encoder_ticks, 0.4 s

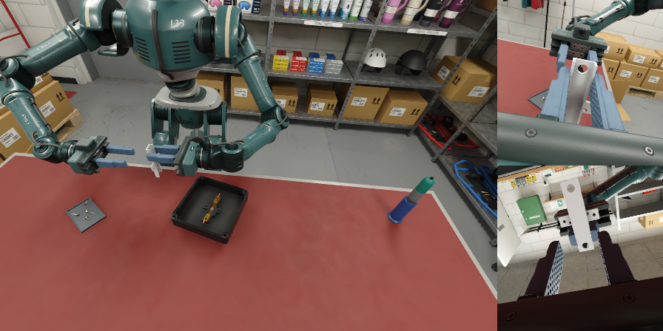R joints 68 44 -95 89 6 45 60, 469 -21 231, 0 100 0, -100 0 0, 39. L joints 31 34 -30 92 -55 65 -76, 469 66 257, 0 -100 -4, -100 0 -2, 23. Torso joints 416. Base. Camera 900 328 677, -70 -2 -71, -7 100 5
2824,2543,963,3059,2111,2557,2734,39,2398,2434,1702,3092,1420,2785,1187,23,416,0,0,2048

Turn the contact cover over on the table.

2824,2537,964,3061,2111,2549,2734,39,2397,2411,1694,3095,1420,2765,1198,0,416,0,0,2048
